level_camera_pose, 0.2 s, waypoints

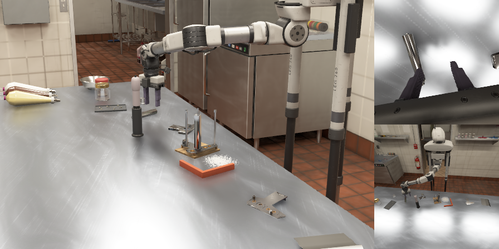R -156 571 2137, 0 100 -1, 77 -1 -64, 54. Base. Camera 648, 0 30 95, 100 1 0
R461643784500600499577499436054 B500500500

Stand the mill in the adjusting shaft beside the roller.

R453645790500600500575500434059
